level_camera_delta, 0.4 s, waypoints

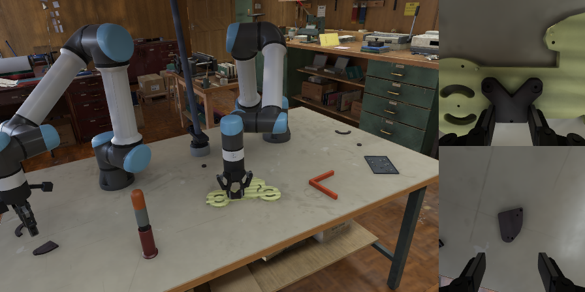R -621 574 715, 0 100 0, 72 -1 -70, 61. L 16 650 938, 0 100 -1, 99 0 10, 38. Camera 1445, -3 44 90, 100 7 0

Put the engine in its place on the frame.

R500500500 L500502500500500500514
